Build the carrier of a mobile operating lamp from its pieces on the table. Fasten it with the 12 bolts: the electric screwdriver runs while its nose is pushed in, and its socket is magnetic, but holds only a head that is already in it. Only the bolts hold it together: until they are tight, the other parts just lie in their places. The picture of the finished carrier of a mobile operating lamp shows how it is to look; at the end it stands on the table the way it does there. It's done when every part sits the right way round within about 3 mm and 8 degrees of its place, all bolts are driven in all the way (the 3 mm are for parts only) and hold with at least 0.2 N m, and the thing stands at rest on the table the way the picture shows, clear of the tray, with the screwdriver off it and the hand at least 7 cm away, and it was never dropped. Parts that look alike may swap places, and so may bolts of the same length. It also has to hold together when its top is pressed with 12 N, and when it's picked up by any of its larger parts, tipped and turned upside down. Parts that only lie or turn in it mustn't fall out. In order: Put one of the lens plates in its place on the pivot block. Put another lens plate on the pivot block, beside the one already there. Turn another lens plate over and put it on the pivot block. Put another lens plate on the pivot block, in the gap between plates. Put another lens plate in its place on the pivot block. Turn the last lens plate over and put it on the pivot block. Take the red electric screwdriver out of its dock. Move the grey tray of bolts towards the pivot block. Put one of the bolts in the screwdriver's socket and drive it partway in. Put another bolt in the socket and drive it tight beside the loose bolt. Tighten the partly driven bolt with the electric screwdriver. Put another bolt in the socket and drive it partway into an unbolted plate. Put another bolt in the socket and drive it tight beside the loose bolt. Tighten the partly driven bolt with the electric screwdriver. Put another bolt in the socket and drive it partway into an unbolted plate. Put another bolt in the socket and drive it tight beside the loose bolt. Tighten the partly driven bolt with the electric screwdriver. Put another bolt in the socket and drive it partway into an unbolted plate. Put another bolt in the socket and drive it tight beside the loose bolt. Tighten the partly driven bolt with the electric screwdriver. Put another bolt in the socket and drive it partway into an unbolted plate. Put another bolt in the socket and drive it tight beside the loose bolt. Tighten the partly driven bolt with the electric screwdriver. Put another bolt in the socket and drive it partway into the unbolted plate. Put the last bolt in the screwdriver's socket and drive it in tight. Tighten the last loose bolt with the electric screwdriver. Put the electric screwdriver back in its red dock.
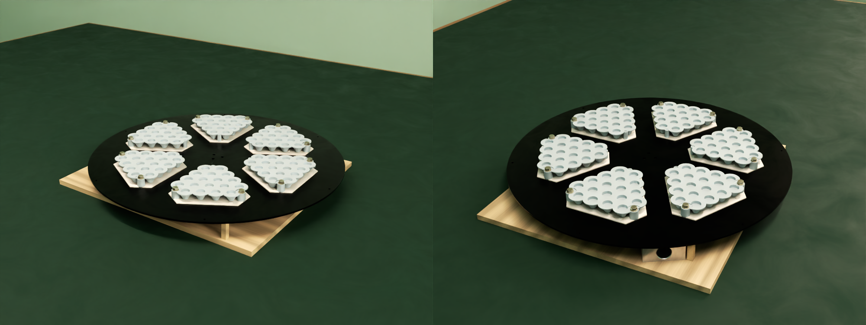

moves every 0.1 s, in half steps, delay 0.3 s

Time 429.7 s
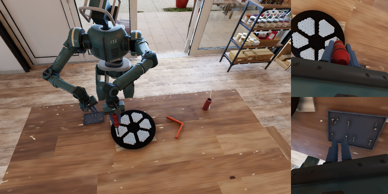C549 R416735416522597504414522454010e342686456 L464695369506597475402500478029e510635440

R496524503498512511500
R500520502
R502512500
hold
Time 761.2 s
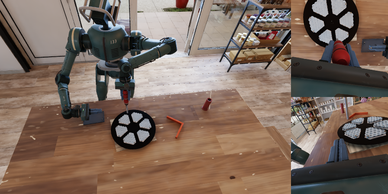C549 R431722410597513521521501402001e350707468 L472685405500597475400501504029e537623458

L399478507498524500500
L409484505498522500500
L423490504500520502500e441494482
L441498502500514502500
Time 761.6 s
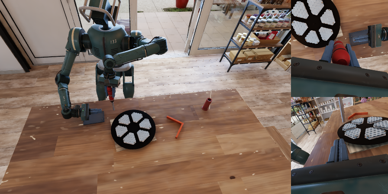C549 R431722410597513521521501402001e350707468 L449680407494597475403500522029e521619450

L462504502498508500500
L482508502498504500500
L494506501
L500504500
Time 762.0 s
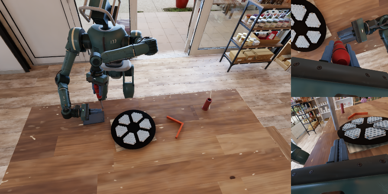C549 R431722410597513521521501402001e350707468 L432678408491597476407500536029e508618446

hold
hold
hold
hold
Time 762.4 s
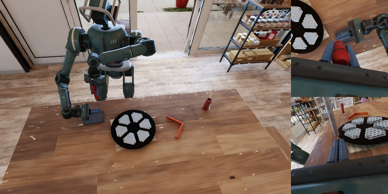C549 R431722410597513521521501402001e350707468 L429679408490596475407500538029e506618445

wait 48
L500504500
L502512500
L502514502
L500510502
L500504502500478500500
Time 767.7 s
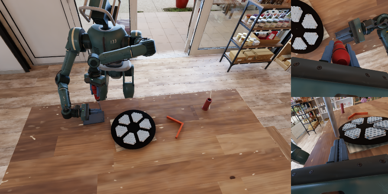C549 R431722410597513521521501402001e350707468 L429680408490596475407500538029e506619445

L502500500500452500500
L504498499500440500500
L504498501500436500500e469480507
L504498501500436500500
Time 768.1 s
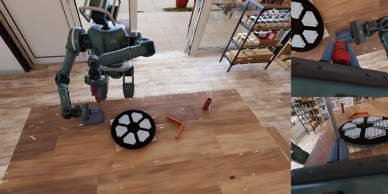C549 R431723410597513521521501402001e350707468 L430682408493596474404500527029e505619445

R500498500 L504498501500436500500
L504500501500436502500
L504500501500436502500
L505500503500436500500e468490503
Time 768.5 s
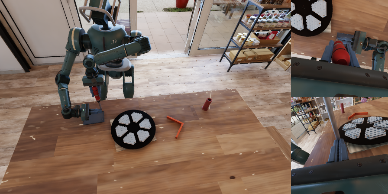C549 R432722410597513521521501402001e350707468 L431682408506596474402500479029e499615446

L503502504500438500500
L502502502500458500500
hold
hold
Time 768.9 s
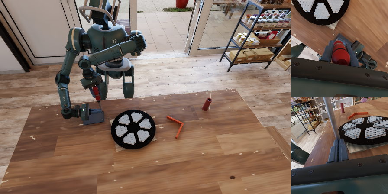C549 R432722410597513521521501402001e350707468 L432682408516596479420500440029e492614446

L500500502
hold
hold
hold
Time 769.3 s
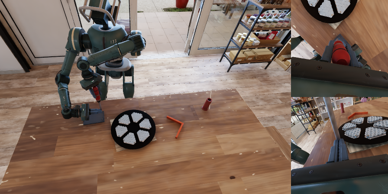C549 R432723410597513521521501402001e350707468 L432682408520596482432500426029e490614446

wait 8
R500498500500500500515
R500498500500500500506
hold
hold
hold
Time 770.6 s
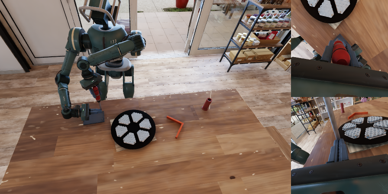C549 R432722410597513521521501402001e350707468 L432682408520596482432500426029e490613446

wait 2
L500500500
L500498500
hold
L500496498
R496500499 L500492498
R491500498500500500505 L500486500
R487502499506500507500 L504480499
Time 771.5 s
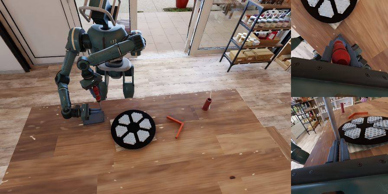C549 R432722410597514521521501402005e350707468 L432682408520596482432500426029e490613446

R487506499512502516500 L513476495500502500500
R492510500516506525500 L532480487500506500500
R496512501521508534500 L551486479500510500500
R498514500527514543500 L568496474500514502500
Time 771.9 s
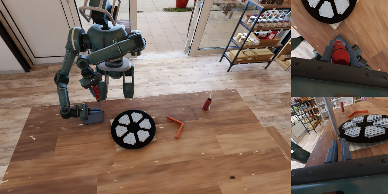C549 R430722409597515521521503402010e349706467 L432680408519596482432500426029e490613447

R500518500531518551500 L577504468500516502500e565506507
R502518502531520551500 L584510464502518500500
R502516502529522549500 L588510461502520500500
R500516502526526548500 L587512466500520500500
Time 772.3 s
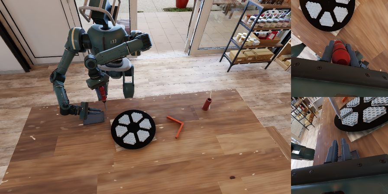C549 R429726409590539518508526404010e343701466 L445677403517597481426500433029e500612447

R500516502524530546500 L585512468500518500500
R498516502524534548500 L586512470500518500500e559516516
R498516502522536548500 L590512469500518500500
R498514502518538547500 L587512467498518500500
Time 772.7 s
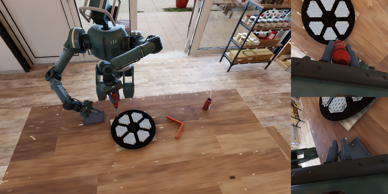C549 R429730410574566515478544413010e341693461 L464680394514597479417500445029e515616449

R498512500514538546500 L583514468500518498500
R498510500511540545500 L587514466500520498500
R498512502509542543500e538482476 L595514464500520500500
R498512502505544544500 L593514464498518500500
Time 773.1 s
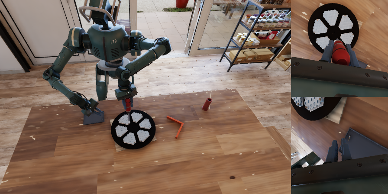C549 R429733410550586510441542432010e343686455 L483684387511597477410500457029e528621453

R498512500501544543500 L581514467498516498500
R496514501498540537500 L568518472500514498500
R496518503498532529500 L554522476500512500500
R498522500498522521500 L536524484498508500500e507512503
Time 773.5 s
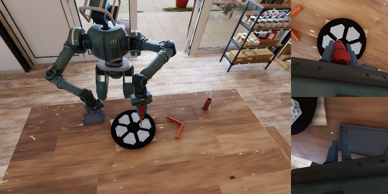C549 R428736410521598504412521458010e351681449 L502687379507597475405500470029e537627456

R500526500499514513500 L519524494
R498520500 L506516499500502498500
R498514502 L500512502
R498508500500500500500
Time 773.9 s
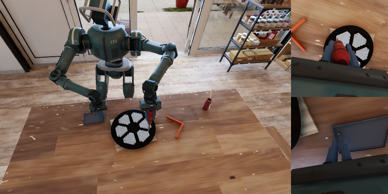C549 R427740410501600500403501478010e360679446 L513693374506596474403500478029e540631457

hold
hold
hold
hold
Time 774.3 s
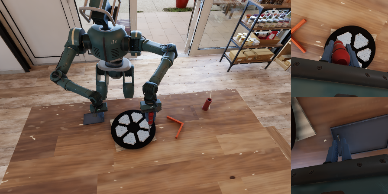C549 R427743411500600500402500479010e361681446 L513695374506596474402501478029e540632457

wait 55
L498500500
L496502501
L496502503
L500502502
L500502502
L500502502
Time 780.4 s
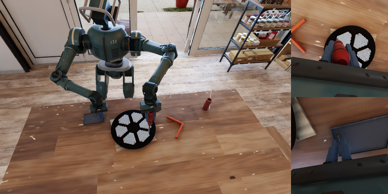C549 R427743411500600500402500479010e361681446 L513695374506596474402501478029e540632456

L498502500
hold
L498502500
L500504500500500502500
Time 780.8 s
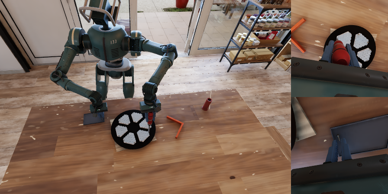C549 R427743411500600500402500479010e361681446 L513696374506596474402501478029e540633457

hold
hold
L498504500
hold
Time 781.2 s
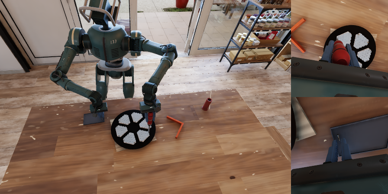C549 R427743411500600500402500479010e361681446 L513696374506596474402501478029e540633456

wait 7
L500502500
L498498500
L498496500
hold
L500498500
L500500500
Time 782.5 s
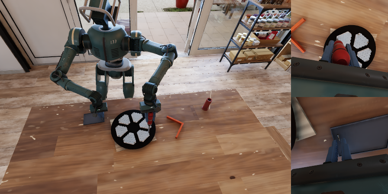C549 R427743411500600500402500479010e361681446 L512696374506597475402500478029e540633456

L502502498
L502502498
L502504498
hold
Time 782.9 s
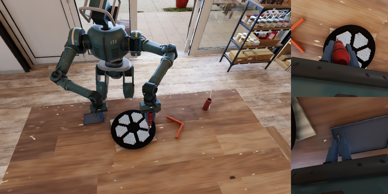C549 R427743411500600500402500479010e361681446 L512696374506597475402500478029e540633456

hold
hold
hold
hold
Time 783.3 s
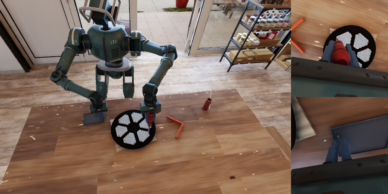C549 R427743411500600500402500479010e361681446 L513697374506597475402500478029e540633456

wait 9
R500500500500500500490
R500504500 L500500502
R502510500 L501504504
R502514500 L501506504
R500512500 L500504502
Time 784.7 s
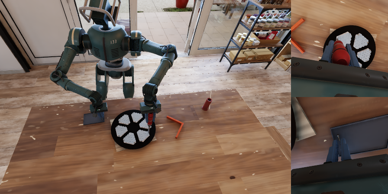C549 R427743411500600500402500479004e361681446 L513697374506597475402500478029e540633456

R500508500 L500502500
R500504500
R498504498 L500500500
R491504498
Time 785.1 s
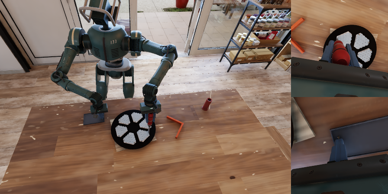C549 R427745410500600500402500479000e361682446 L513698374506597475402500478029e541634456

R487504497
R485504497
R489500498
R496496501
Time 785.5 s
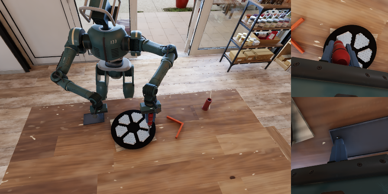C549 R427745410500600500402500479000e361682446 L513699374506597474402500478029e541634456

R502490500
R506482499500500500514
R506486499500500500510
hold
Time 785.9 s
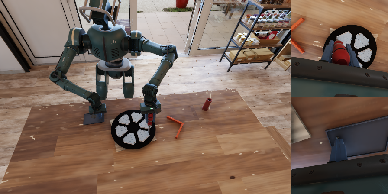C549 R425745410500600500402500479000e359682446 L513699374506597475402500478029e541634456

hold
hold
hold
hold
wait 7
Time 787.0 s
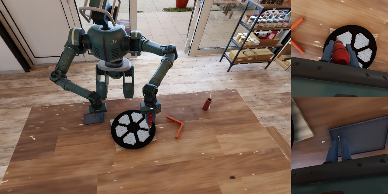C549 R426743410500600500402500479010e360681446 L513699374506597475402500478029e541634456

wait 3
L502500498
L503500495
hold
L502502498
hold
hold
L500502500
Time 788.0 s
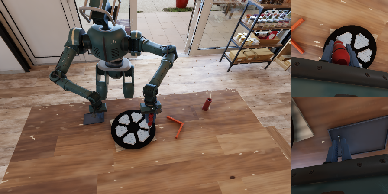C549 R426743410500600500402500479010e360681446 L513699374505597475402500478029e540634456

L500502502
hold
L502502502
hold
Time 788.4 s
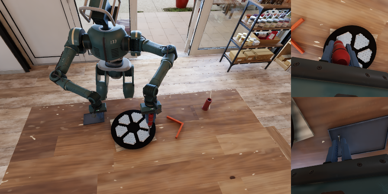C549 R426743410500600500402500479010e360681446 L513699374505597475402500478029e540634456

hold
hold
L502502500500500498500
hold
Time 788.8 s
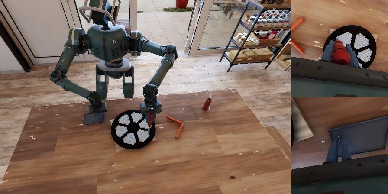C549 R426743410500600500402500479010e360681446 L513699374505597474402499478029e541634456

hold
hold
hold
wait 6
R500502500 L502504500
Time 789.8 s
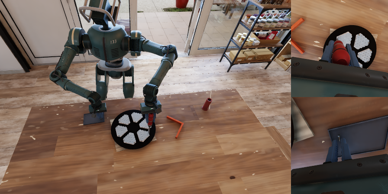C549 R426743410500600500402500479010e360681446 L513699374505597474402499478029e541634456

R500506500 L500506502
R500510500 L500508502
R500512500 L502508502
R500512500 L502508500
R500512500 L500508500
R500510500 L500508500
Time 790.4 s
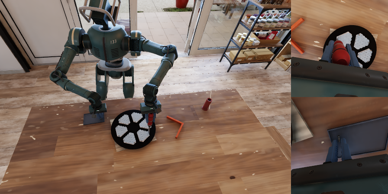C549 R425744410500600500402500479010e360681446 L513699374505596474402499478029e541634457

R502506500 L500508500
L500508500
hold
R500502500
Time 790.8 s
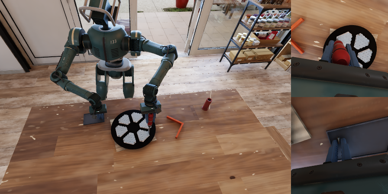C549 R425747410500600500402500479010e360682446 L513699374505596474402499478029e541634456

R500502500500500500497
R500502500500500500505
L500508500
hold
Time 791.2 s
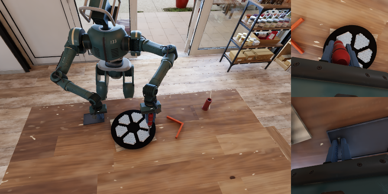C549 R425747410500600500402500479010e360682446 L513699374505596474402500478029e541634456

hold
R500502500 L500508500
hold
R500502498
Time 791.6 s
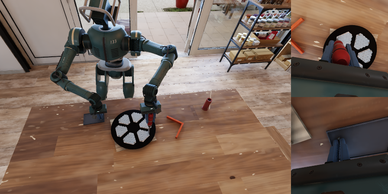C549 R425747410500600500402500479005e360682446 L513699374505596474402500478029e541634456

R499502496 L502508500
R501502494
hold
hold
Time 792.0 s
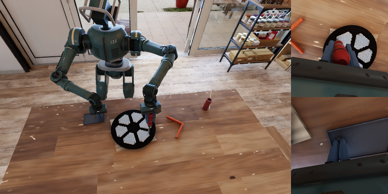C549 R425747410500600500402500479005e360682446 L513700374505596474402500478029e541634456

R499500496500500500495 L502508498
L502508500
hold
R502502498
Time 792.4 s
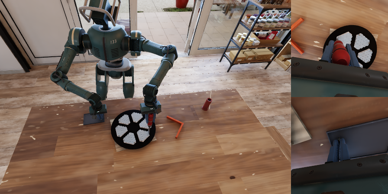C549 R425747410500600500402500479004e361682446 L513700374505596474402499478029e541635456

hold
hold
L502508500
hold
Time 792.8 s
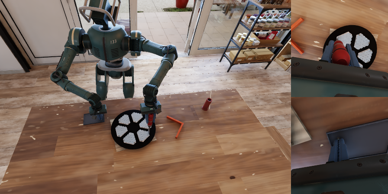C549 R425747409500600500402500479001e361682446 L513700374505596474402499478029e541635456

hold
hold
hold
hold
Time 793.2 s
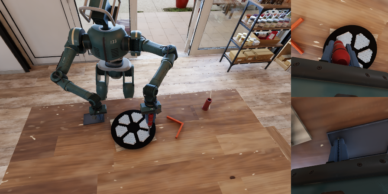C549 R425747409500600500402500479001e361682446 L513700374505596474402499478029e541635456

hold
hold
hold
hold
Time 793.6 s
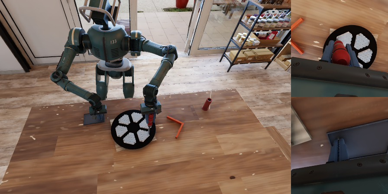C549 R425747409500600500402500479001e361682446 L513700374505596474402499478029e541635456

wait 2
L500506500
L500502500
L500500498502498498500
L500500500500492498500
L500498500500490498500
L502496500
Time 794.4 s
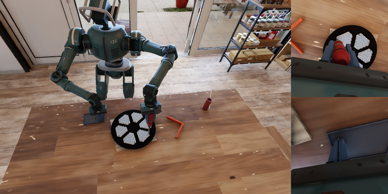C549 R425747409500600500402500479001e361682446 L513700374505596474402499478029e541635456

L500492500
L500488500
L500486500
hold
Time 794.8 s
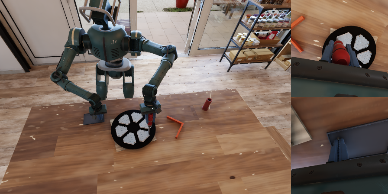C549 R425747409500600500402500479001e361682446 L513700374507596474404500473029e541634456

hold
hold
hold
hold
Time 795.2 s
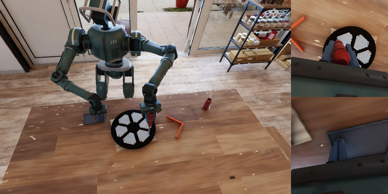C549 R425747409500600500402500479001e361682446 L513698374507596474404500473029e540634456

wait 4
R500498500 L500494500
R500492500 L498486500
R500480500 L492478502
R500470498500498498500 L485472505500504500500
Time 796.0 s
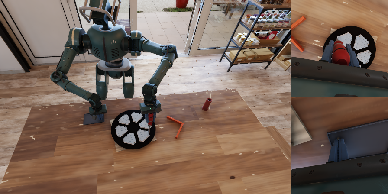C549 R425747409500600500402500479001e361682446 L513698374507596474404500473029e540634456

R502466498500490492500 L468468511500508500500
R504468501503482483500 L449468519500512500500e492476502
R507472503503472473500 L432470526502516500500
R507480503503462465500 L421474531502518502500
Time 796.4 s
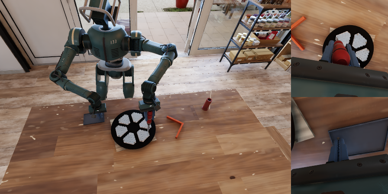C549 R426743409501600500402501479001e360681446 L512694375507596474403500474029e540632456

R509486502500456459500 L413478534502518502500
R509486502496454454500 L408476538500520500500
R507486503492454453500 L404476540500522500500e474476491
R507486503490456451500 L404478538500522502500
